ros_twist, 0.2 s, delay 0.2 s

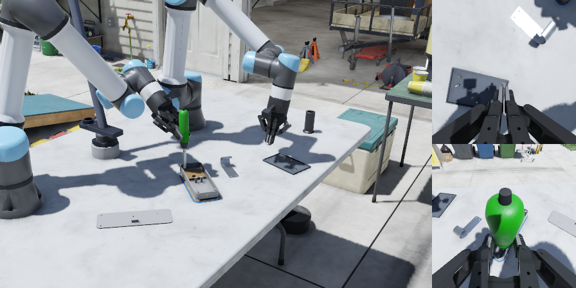R 327 34 158, 79 -8 -61, -9 -100 1, 31. L 516 306 95, -9 -19 -98, -100 0 9, 2. Camera 1243 -1134 758, -51 76 -40, 83 56 2

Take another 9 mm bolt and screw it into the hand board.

right_twist: {linear: {x: 0.000, y: 0.000, z: 0.000}, angular: {x: 0.00, y: 0.00, z: 0.00}}
right_gripper: {position: 0.022}
left_twist: {linear: {x: -0.030, y: -0.086, z: 0.006}, angular: {x: -0.68, y: -0.04, z: 0.06}}
left_gripper: {position: 0.000}
